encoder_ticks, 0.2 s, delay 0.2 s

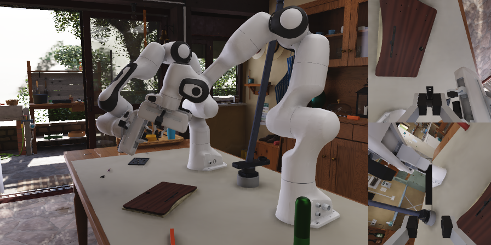R joints 6 15 3 129 68 97 93, 450 -100 255, -50 86 -11, 48 17 -86, 29. L joints -10 -13 55 142 20 26 88, 433 -4 280, 26 -22 -94, 80 -49 34, 7. Camera 863 1145 487, -42 -90 -14, -90 43 -1
2111,2222,2081,3518,2824,3151,3107,29,1937,1896,2679,3668,2272,2349,3055,7

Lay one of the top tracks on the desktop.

2098,2231,2071,3502,2806,3169,3108,29,1937,1896,2679,3668,2272,2350,3055,5
